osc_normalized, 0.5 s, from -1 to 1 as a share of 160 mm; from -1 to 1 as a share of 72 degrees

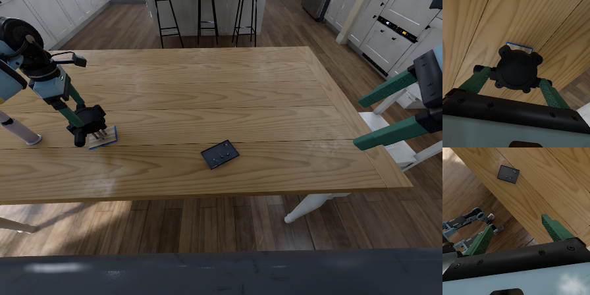R 404 -251 1048, 22 37 -91, 87 -50 1, 102. L 613 439 890, 0 1 -100, -91 -41 0, 104. Base. Head -1 54. Camera 204 -1 1248, 59 -1 -81, -2 -100 0

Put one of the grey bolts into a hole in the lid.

[0.000, 0.000, 0.000, 0.000, 0.000, 0.000, -0.86, -0.001, 0.001, 0.048, 0.000, 0.000, 0.000, -0.89, 0.000, 0.000, 0.000, 0.000, 0.000]
